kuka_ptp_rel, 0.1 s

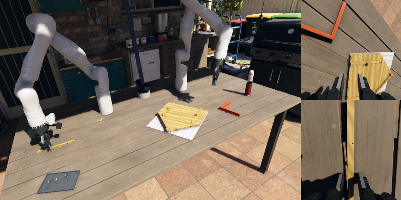R joints -56 40 7 109 -9 31 155, 273 -706 28, 0 0 -100, 100 -7 0, 25. L joints 20 18 44 121 -47 55 18, 439 301 190, 19 -37 -91, 54 -73 41, 24. Camera 1196 -536 641, -80 39 -46, 47 88 -7

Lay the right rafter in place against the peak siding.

R: GRIP(0.3)
